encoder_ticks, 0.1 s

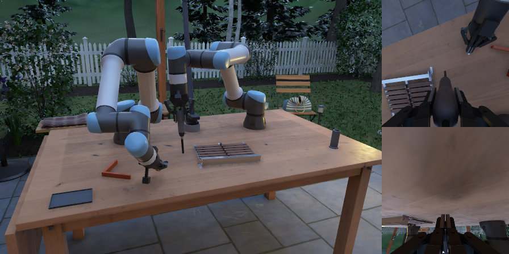R joints -14 34 92 80 78 12, 550 -347 53, -63 38 -68, -52 -85 0, 2. L joints 47 40 50 90 93 28, 490 -225 249, 5 4 -100, -33 -94 -6, 34. Camera 1639 -570 612, -90 31 -32, 32 95 1
1892,2435,3090,2957,2932,2190,2,2588,2501,2620,3075,3110,2368,34

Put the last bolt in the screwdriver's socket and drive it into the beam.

1927,2476,3059,2882,2891,2183,0,2591,2558,2527,3055,3089,2372,24
